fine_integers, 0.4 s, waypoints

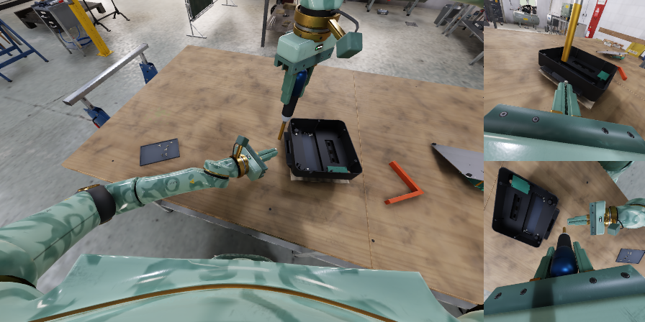R 504 -100 291, 0 0 -100, -62 79 0, 35. L 478 -85 86, 54 -80 -25, -83 -56 0, 2. Base. Head 3 58. Camera 164 3 529, 53 2 -85, 5 -100 0
50364,-10048,29071,10243,-29676,-12,3464,47793,-8482,8632,18668,-9891,14476,182,0,0,0,462,10107

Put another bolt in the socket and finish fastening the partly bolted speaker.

49493,-9438,27543,10224,-29624,-175,2527,48167,-8916,8350,18722,-9837,14513,0,1,23,3,453,10103
